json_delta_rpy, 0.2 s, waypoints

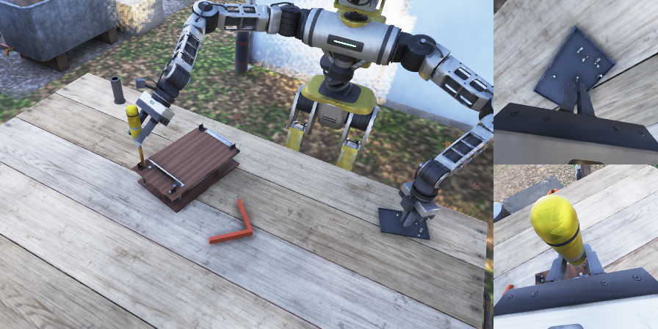R 654 -443 211, 72 -26 -64, -34 -94 0, 33. L 415 368 33, 0 0 -100, 74 67 0, 7. Base. Camera 1273 182 921, -66 -28 -70, -44 90 6

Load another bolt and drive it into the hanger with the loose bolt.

{"right": {"position": {"x": -0.4, "y": 0.7, "z": -0.3}, "rotation": {"roll": 0.0, "pitch": -0.1, "yaw": 0.0}, "grip": 0.22}, "left": {"position": {"x": -0.2, "y": -0.2, "z": 0.0}, "grip": 0.08}}
